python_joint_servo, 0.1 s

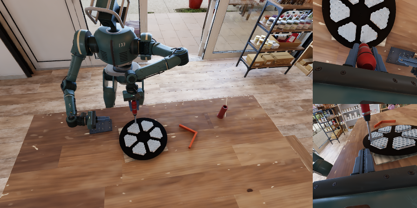R joints 38 20 -40 67 -60 79 -90, 472 -12 101, -24 96 -14, 97 24 0, 2. L joints 111 41 -111 114 -93 77 -93, 458 164 201, 25 6 -97, 26 -97 0, 30. Torso joints 361. Base. Camera 1100 282 983, -66 1 -75, -2 100 4
right.servo_j([0.661, 0.357, -0.700, 1.161, -1.055, 1.383, -1.572])
right.gripper.move(0.002)
left.servo_j([1.946, 0.718, -1.933, 1.995, -1.623, 1.336, -1.619])
left.gripper.move(0.030)
torso.move(0.361)
base.move(0.000, 0.000, 0.000)

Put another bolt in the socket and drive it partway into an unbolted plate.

right.servo_j([0.661, 0.358, -0.700, 1.163, -1.056, 1.382, -1.570])
right.gripper.move(0.000)
left.servo_j([1.949, 0.716, -1.932, 1.992, -1.620, 1.345, -1.596])
left.gripper.move(0.000)
